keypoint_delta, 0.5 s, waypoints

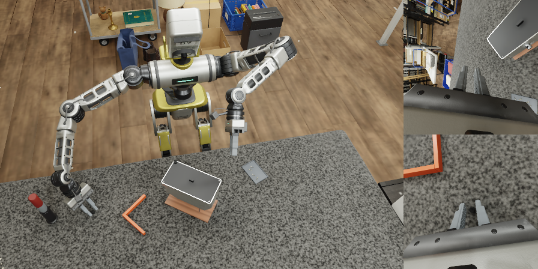R -445 1283 554, 42 86 -28, -56 1 -83, 23. L 143 948 644, -2 64 -77, -12 76 64, 16. Base. Camera 1316, 2 79 61, 100 -3 0

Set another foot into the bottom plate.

R499516503497502501498501501 L500500500 B500500500
